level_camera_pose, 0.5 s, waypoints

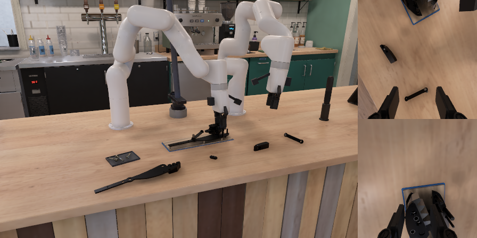R 189 440 1244, 6 99 -12, 30 -13 -95, 44. L 406 340 1201, -13 99 -7, 7 8 99, 61. Camera 1268, 0 32 95, 100 1 0
R547610561506599488530487405044 L602585550487599493507508599061

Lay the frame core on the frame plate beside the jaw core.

R548610561506599488530487405024
